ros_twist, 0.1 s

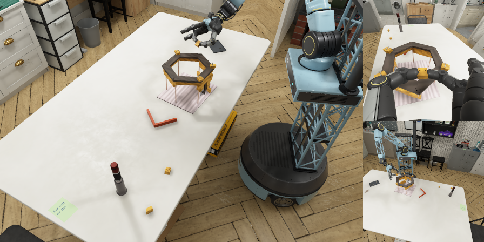R 673 -111 272, 57 69 -45, 78 -63 2, 15, tips 0 -22 158, 30 110 168, 0 16 160, -30 110 168. Base. Camera 581 1306 1154, 9 -67 -73, -99 -13 0

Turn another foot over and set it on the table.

twist: {linear: {x: 0.000, y: -0.002, z: -0.046}, angular: {x: 0.47, y: -0.35, z: 0.01}}
gripper: {position: 0.000}
thumb: {thumb_x: 0.000, thumb_y: 0.000, thumb_z: 0.000}
index: {index_x: 0.000, index_y: 0.000, index_z: 0.000}
middle: {middle_x: 0.000, middle_y: 0.000, middle_z: 0.000}
ring: {ring_x: 0.000, ring_y: 0.000, ring_z: 0.000}
cmd_vel: {linear: {x: 0.000, y: 0.000}, angular: {z: 0.00}}
